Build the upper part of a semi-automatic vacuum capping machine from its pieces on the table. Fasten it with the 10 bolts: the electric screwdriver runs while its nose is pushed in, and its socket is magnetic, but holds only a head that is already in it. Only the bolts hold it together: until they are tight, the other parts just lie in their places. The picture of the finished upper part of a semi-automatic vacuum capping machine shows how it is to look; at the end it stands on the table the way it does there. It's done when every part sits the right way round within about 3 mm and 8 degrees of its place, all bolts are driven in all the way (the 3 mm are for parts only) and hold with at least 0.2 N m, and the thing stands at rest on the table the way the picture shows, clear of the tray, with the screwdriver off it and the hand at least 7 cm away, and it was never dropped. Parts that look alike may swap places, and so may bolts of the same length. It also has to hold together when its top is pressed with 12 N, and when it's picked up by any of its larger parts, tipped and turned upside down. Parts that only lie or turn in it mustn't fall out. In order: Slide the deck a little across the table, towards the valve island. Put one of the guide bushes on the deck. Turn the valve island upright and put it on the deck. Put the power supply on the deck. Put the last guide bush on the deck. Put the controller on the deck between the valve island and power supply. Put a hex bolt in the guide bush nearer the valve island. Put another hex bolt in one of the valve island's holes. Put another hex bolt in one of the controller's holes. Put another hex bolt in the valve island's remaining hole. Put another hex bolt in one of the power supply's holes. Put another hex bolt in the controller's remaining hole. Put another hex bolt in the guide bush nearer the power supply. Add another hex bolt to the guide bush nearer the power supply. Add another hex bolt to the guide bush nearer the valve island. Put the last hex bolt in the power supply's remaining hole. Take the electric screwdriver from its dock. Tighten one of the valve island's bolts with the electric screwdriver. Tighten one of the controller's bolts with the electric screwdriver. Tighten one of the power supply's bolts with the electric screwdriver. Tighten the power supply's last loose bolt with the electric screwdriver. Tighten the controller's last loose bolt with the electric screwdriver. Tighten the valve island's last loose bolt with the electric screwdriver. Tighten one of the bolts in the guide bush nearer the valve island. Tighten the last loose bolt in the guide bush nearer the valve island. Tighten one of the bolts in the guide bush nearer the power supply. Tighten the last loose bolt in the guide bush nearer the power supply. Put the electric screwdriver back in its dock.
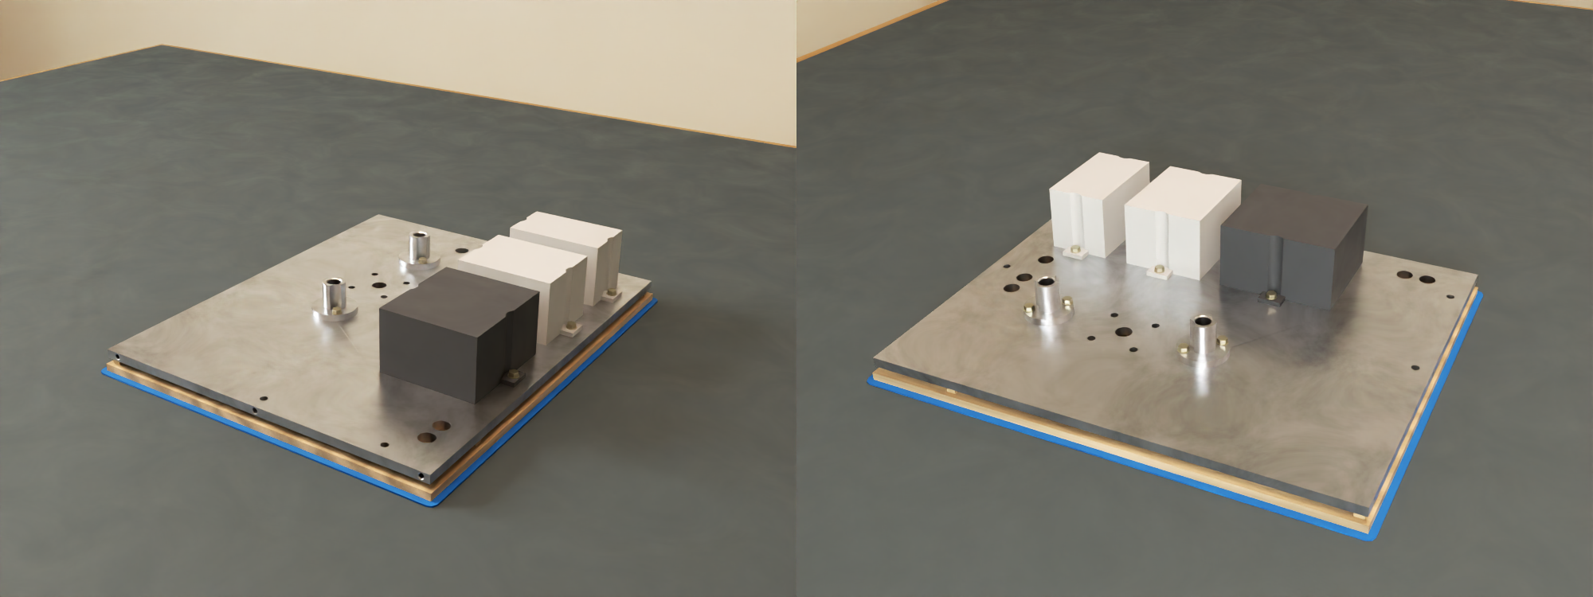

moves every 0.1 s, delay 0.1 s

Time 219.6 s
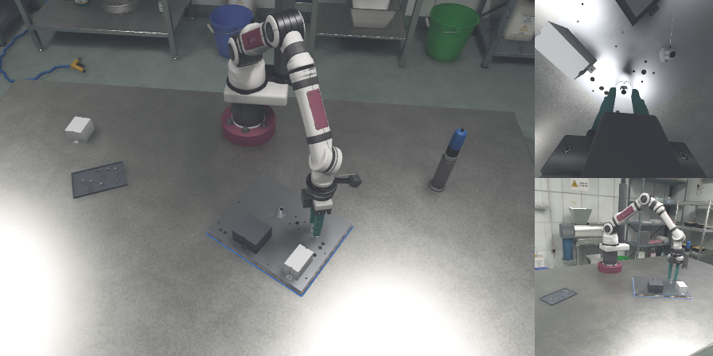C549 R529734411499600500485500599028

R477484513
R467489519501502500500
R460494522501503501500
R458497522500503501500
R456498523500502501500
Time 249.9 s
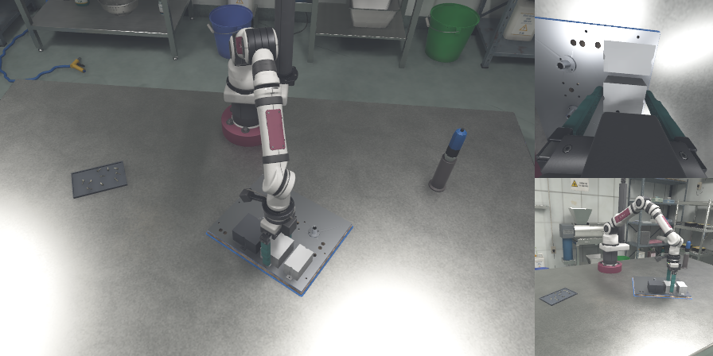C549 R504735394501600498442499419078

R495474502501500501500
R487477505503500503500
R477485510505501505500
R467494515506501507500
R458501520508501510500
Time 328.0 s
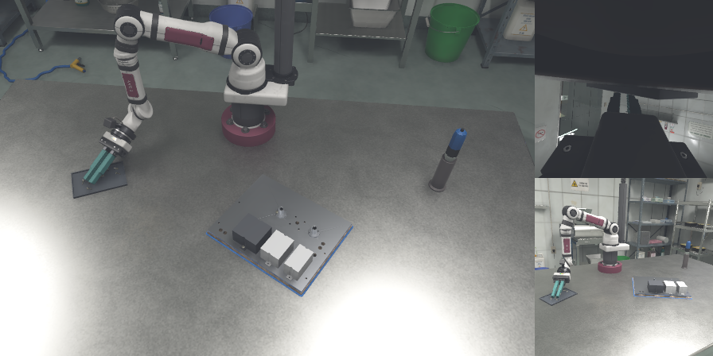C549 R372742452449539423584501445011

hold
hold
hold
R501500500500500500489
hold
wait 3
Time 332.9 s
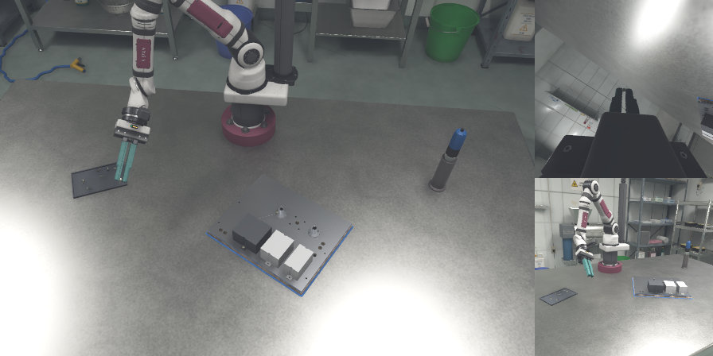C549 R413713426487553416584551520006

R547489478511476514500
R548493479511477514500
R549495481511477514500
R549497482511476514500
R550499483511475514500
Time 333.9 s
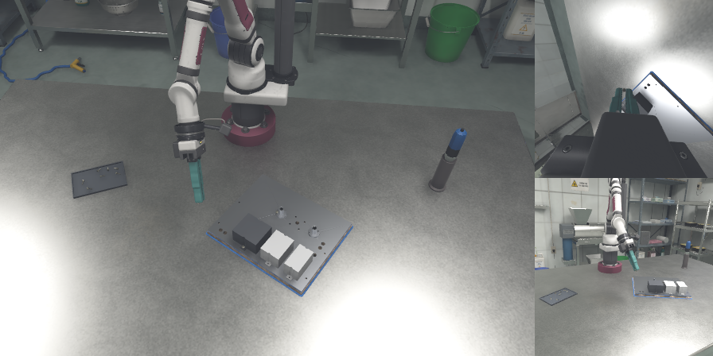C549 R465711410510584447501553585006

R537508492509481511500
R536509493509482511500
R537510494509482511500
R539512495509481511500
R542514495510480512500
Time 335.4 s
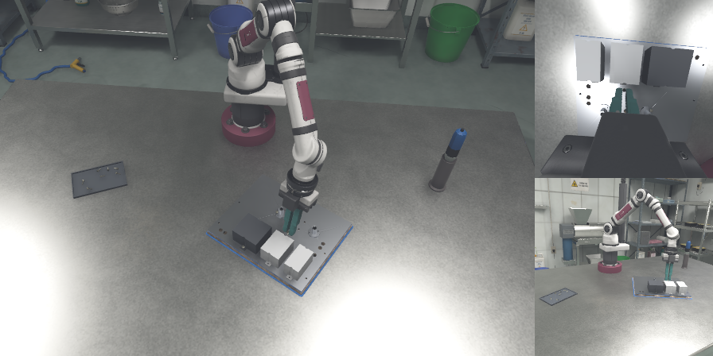C549 R512735405486598486419497559006

R498512498
R498508498
hold
hold
hold
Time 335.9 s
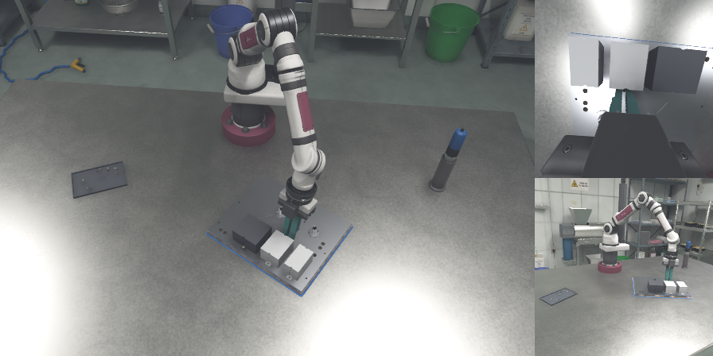C549 R512739404486598486419497559006

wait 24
R499501499
R497502498
hold
hold
hold
hold
hold
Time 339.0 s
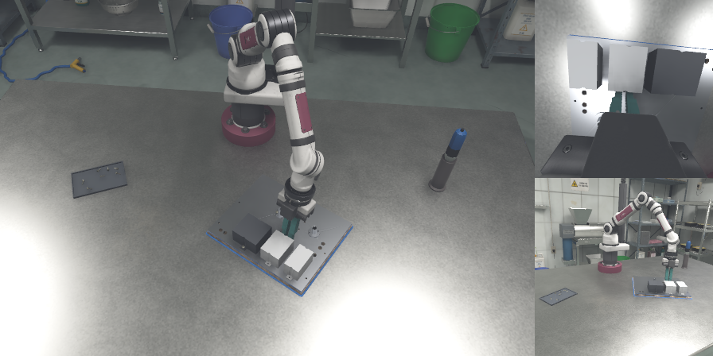C549 R511739403486598486419497559006

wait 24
R500501500
R500501500502500498500
R500501500504500495500
R500502500
hold
R499502500
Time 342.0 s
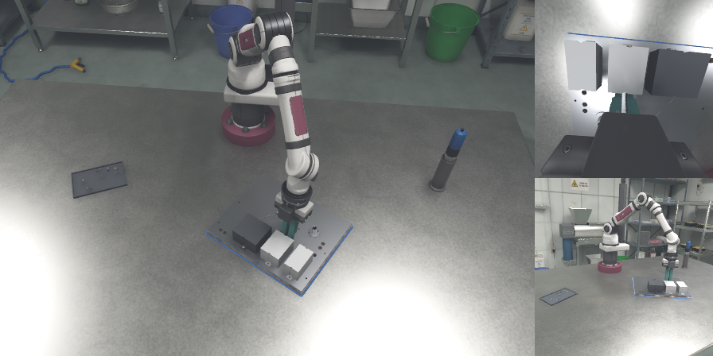C549 R511740403491599490419498559006

R499503500
R500500500
hold
hold
hold
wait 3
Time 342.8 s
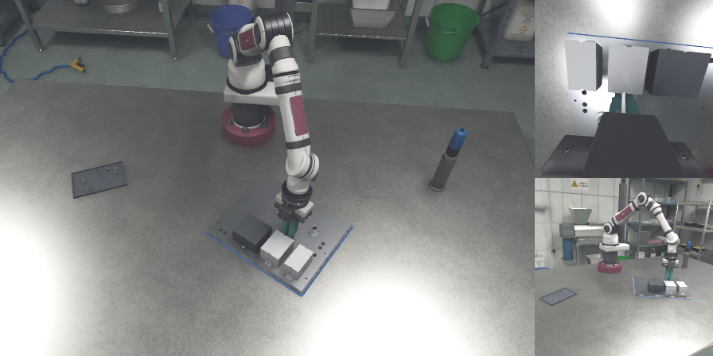C549 R511740403490599490419498559006

R499500500
R499501500
hold
R501502500
hold
R500501501
R499500501
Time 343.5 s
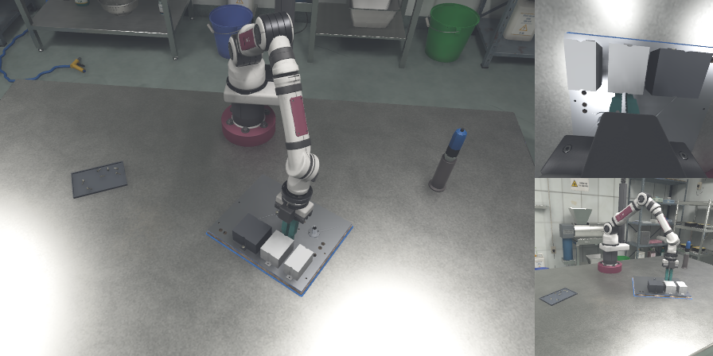C549 R511740403490599490419498559006

hold
R499500500
hold
hold
R499501500
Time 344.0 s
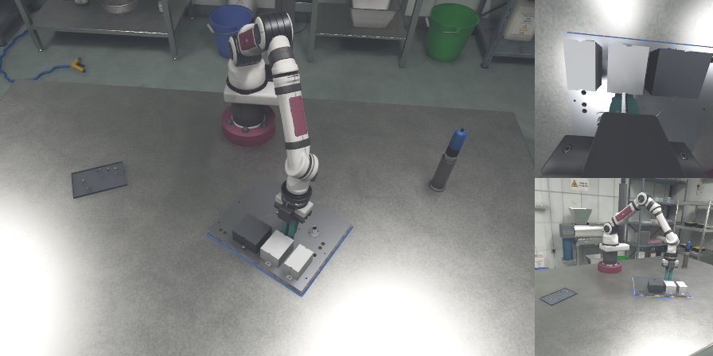C549 R511740403491599490419499559006

hold
R499502500
hold
R499502500
hold
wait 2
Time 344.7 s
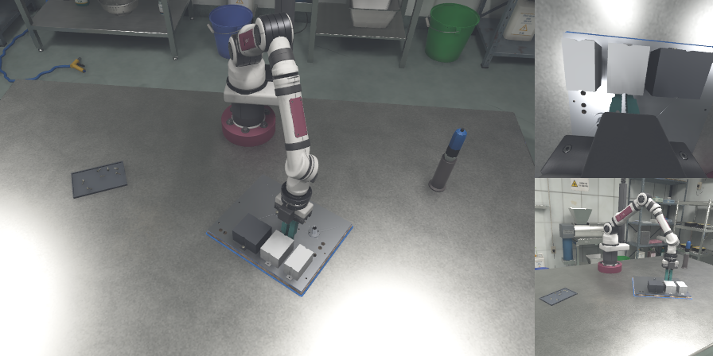C549 R511741403491599490419499559006

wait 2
R499501500500500500514
R499501500500500500505
R500500500
hold
R500500500
hold
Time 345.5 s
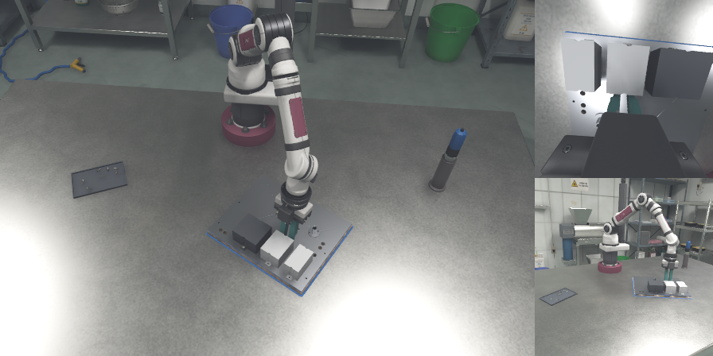C549 R511741403491599490419499559011

hold
hold
hold
hold
hold
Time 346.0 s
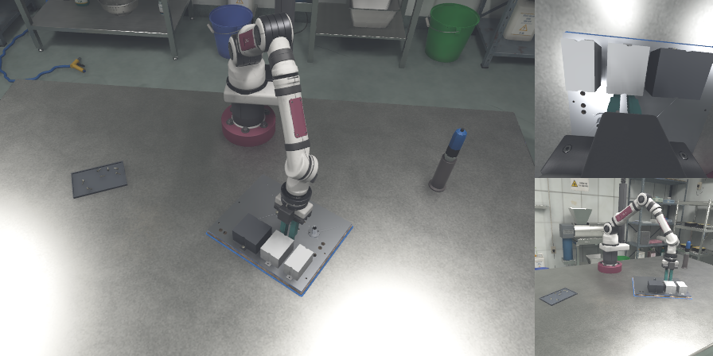C549 R511741403491599490419499559011

hold
hold
hold
hold
hold
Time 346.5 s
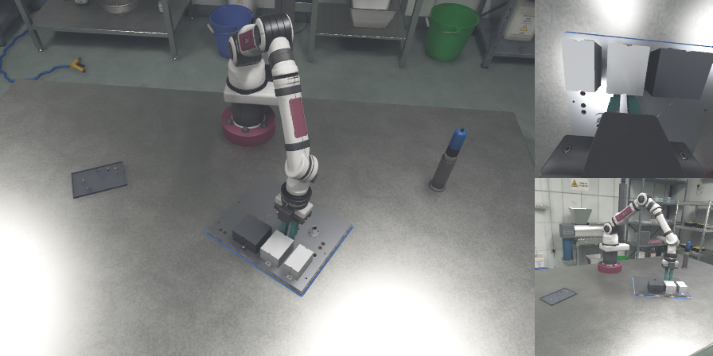C549 R511741403491599490419499559011

hold
hold
hold
hold
hold
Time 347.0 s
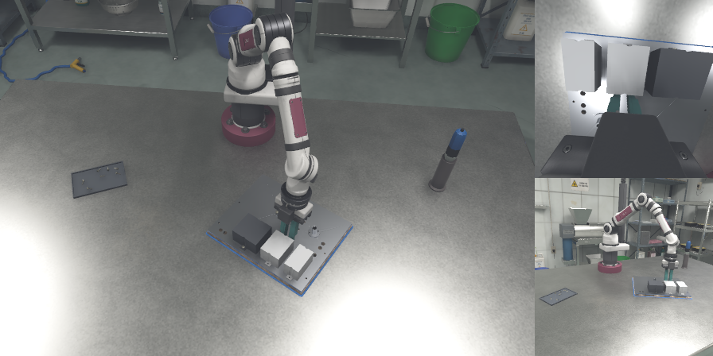C549 R511741403491599490419499559011

hold
hold
hold
hold
hold
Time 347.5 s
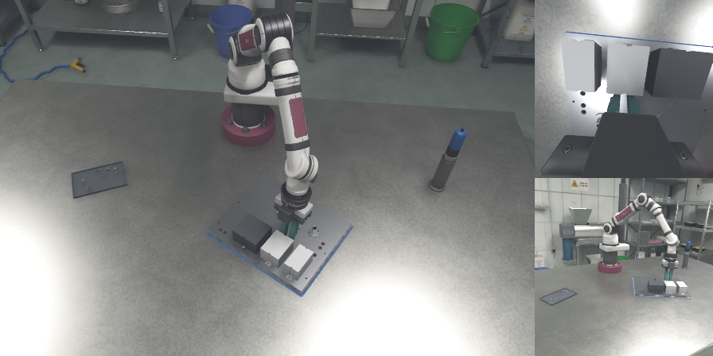C549 R511741403491599490419499559011

hold
hold
hold
hold
hold
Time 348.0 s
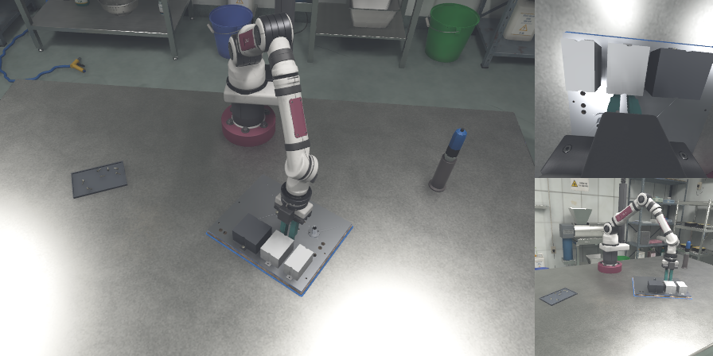C549 R511741403491599490419499559011

hold
hold
hold
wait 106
R500498501
R501495501
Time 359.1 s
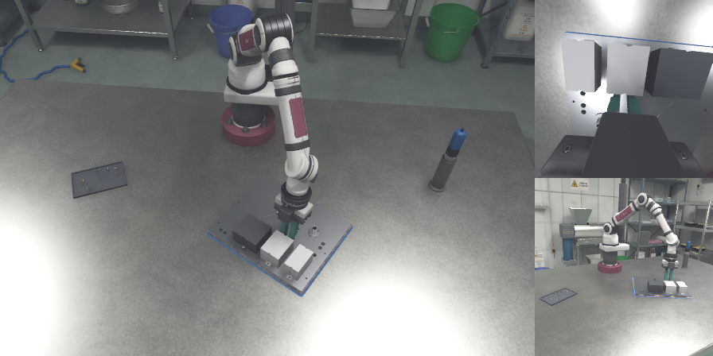C549 R511741404491599490419499559011

R502489503
R502483505
R499480507500502499500
R492480509499505497500
R482482511498509493500
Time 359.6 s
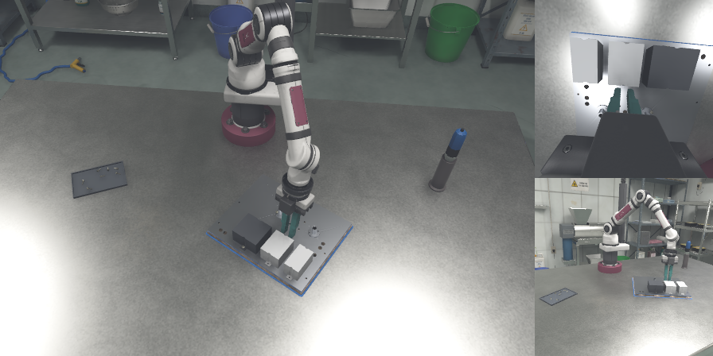C549 R511733406492599489420500561011

R472485513496513490500
R465490515495516488500
R461493516495518487500
R459495517495519487500
R458496517495519487500
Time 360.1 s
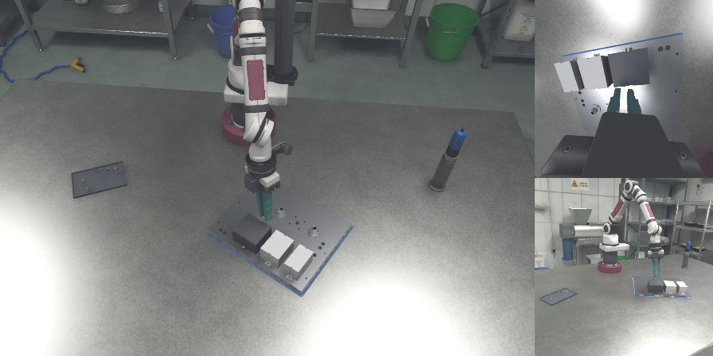C549 R493726414509598480443522579011

R457497517495519487500
R456498517495519487500
R455500517495519486500
R455501517495520486500
R454501516495520486500
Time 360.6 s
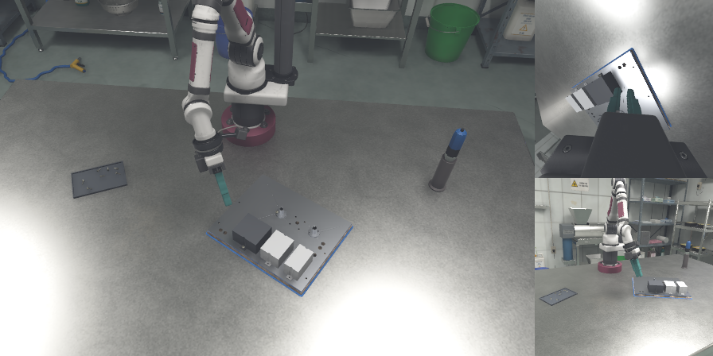C549 R467725424526589463487542590011

R454501516495520486500
R454501517495520486500
R453501518495520486500
R452502518494520486500
R453503518494521486500
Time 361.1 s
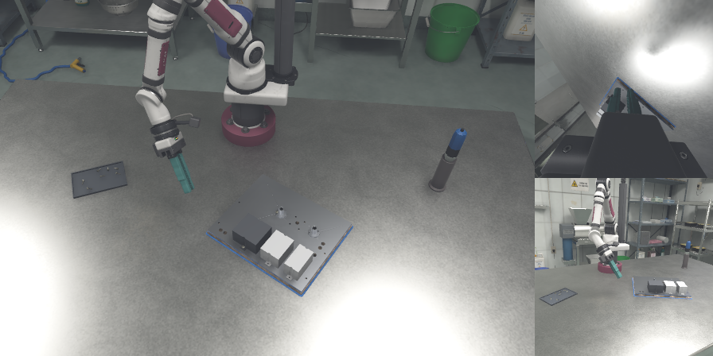C549 R442725433532575442533548581011

R453503518495520486500
R453503518495520486500
R452504518495520486500
R451505517494520486500
R451506517494521486500
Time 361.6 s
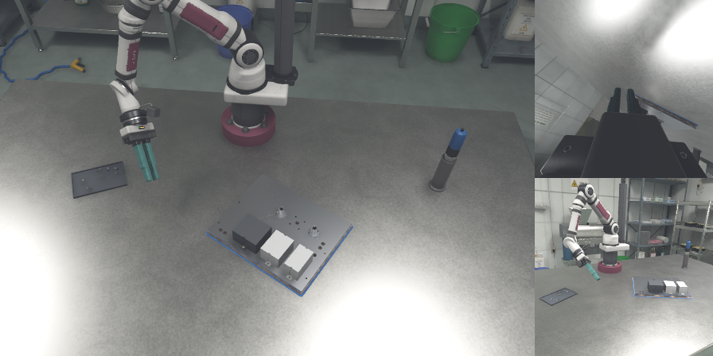C549 R419726442527562426569541560011

R451507517495521486500
R450507517494520485500
R450507517494520486500
R451508517495520486500
R452509517495520486500
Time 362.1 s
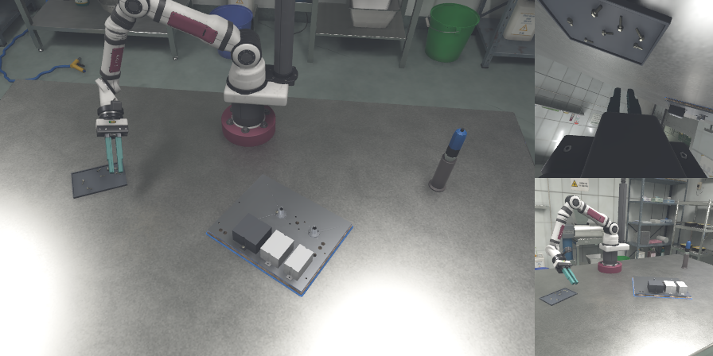C549 R392730450512547413594523525011

R455511516495519487500
R461513513495517489500
R469515507496514491500
R478516501498510494500
R487514497499506497500
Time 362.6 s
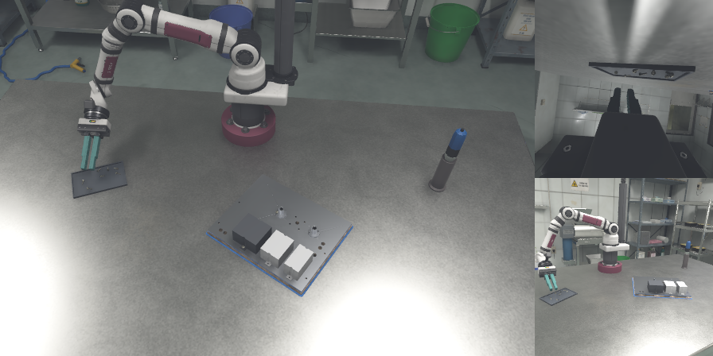C549 R371736456495539408600502495011

R494510495
R498507496
R499503498
hold
hold
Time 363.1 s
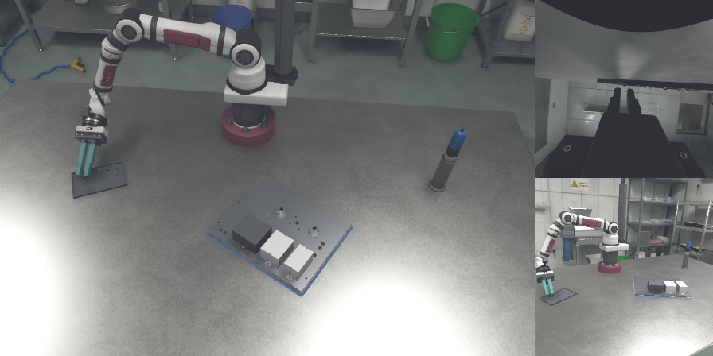C549 R368740455492538408600501492011

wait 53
R500501499
R500502497500499500500
R500503496500498500500
R500503496500498500500
R500503496500498500500
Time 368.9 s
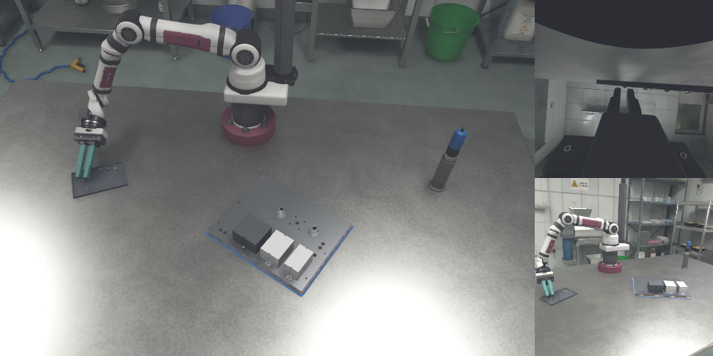C549 R368741453494538408600501494011

R500503496
R500503497
R500502498
R500502499
R500503500
